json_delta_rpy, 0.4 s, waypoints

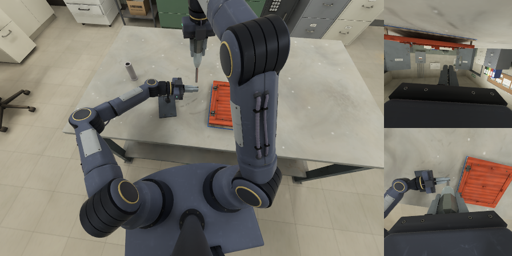R 561 -117 304, 1 0 -100, -1 -100 0, 34. L 559 -114 96, -2 -98 -18, 100 -2 0, 2. Base. Camera 37 -10 687, 45 -7 -89, -16 -99 0

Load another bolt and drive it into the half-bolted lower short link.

{"right": {"position": {"x": -2.9, "y": -4.8, "z": -12.1}, "grip": 0.01}, "left": {"position": {"x": -0.2, "y": 0.0, "z": 0.1}, "grip": 0.00}, "base": {"forward": 0.0, "left": 0.1, "turn_left": 0.0}}
